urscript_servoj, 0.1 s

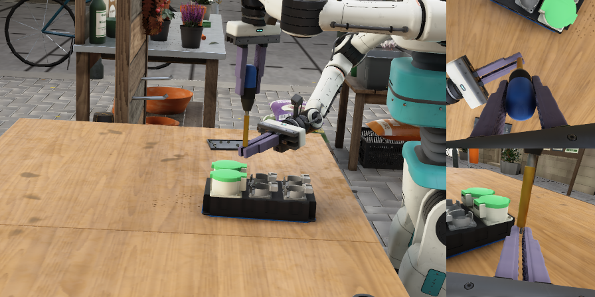R joints 46 43 -100 97 -95 -27 -31, 475 -13 843, 59 79 -17, 80 -60 0, 6. L joints 89 13 -83 85 88 -92 20, 480 -6 1005, 4 -9 -100, 78 62 -2, 36. Torso joints 403. Base. Camera 337 1789 1363, 10 -96 -27, -99 -12 6
servoj([0.8053, 0.7587, -1.7469, 1.6863, -1.6667, -0.4702, -0.5409]) # right
rq_move(243) # right
servoj([1.5598, 0.2277, -1.4426, 1.4814, 1.5354, -1.6037, 0.3476]) # left
rq_move(184) # left
set_torso([0.403])
set_base([0.000, 0.000, 0.0000])

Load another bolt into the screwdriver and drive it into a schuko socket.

servoj([0.8071, 0.7601, -1.7493, 1.6864, -1.6728, -0.4723, -0.5328]) # right
servoj([1.5620, 0.2258, -1.4418, 1.4812, 1.5365, -1.6058, 0.3492]) # left
rq_move(203) # left
set_base([0.000, 0.000, -0.0002])
